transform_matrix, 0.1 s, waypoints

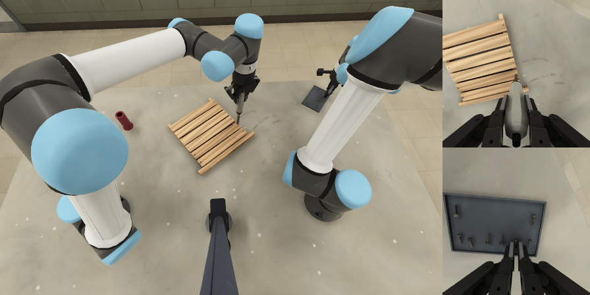R 588 -574 30, 1 0 -100, 82 -57 0, 5. L 426 -106 220, 0 0 -100, 38 -93 0, 27. Camera -97 -3 844, 45 -2 -89, -5 -100 0
right matrix: 0.568 0.823 0.006 0.588 0.823 -0.568 0.000 -0.574 0.004 0.005 -1.000 0.030; gripper: 0.005
left matrix: 0.927 0.376 0.004 0.426 0.376 -0.927 -0.003 -0.106 0.002 0.004 -1.000 0.220; gripper: 0.027

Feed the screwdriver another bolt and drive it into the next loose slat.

right matrix: 0.571 0.821 0.002 0.588 0.821 -0.571 -0.001 -0.571 0.000 0.003 -1.000 0.029; gripper: 0.008
left matrix: 0.927 0.376 0.004 0.426 0.376 -0.927 -0.003 -0.106 0.002 0.004 -1.000 0.221; gripper: 0.017
